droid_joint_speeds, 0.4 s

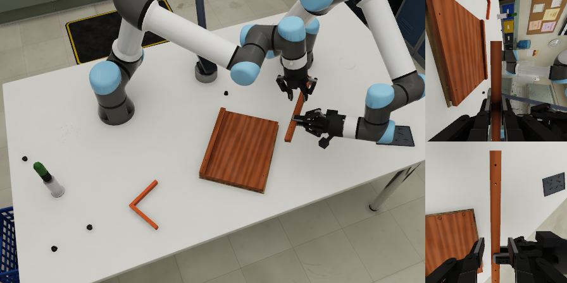R joints 49 22 85 122 90 -89, 417 189 240, 17 19 -97, 65 72 26, 40. L joints -6 28 93 51 50 103, 484 174 184, -65 -72 -26, -17 -19 97, 14. Camera 1102 -386 1228, -52 19 -83, 35 94 0

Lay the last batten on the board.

[0.01, 0.11, 0.07, 0.19, 0.02, 0.03, 0.53, 0.00, 0.00, 0.00, 0.00, 0.00, 0.00, 1.00]
